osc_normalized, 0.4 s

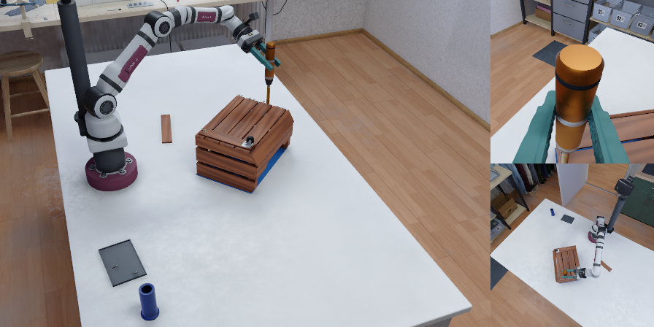R 579 6 322, 43 -77 -46, -87 -49 1, 31. Camera -82 -1475 1144, 28 74 -61, 94 -35 2

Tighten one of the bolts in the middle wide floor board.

[-0.001, 0.001, -0.012, 0.000, 0.000, 0.000, 0.97]
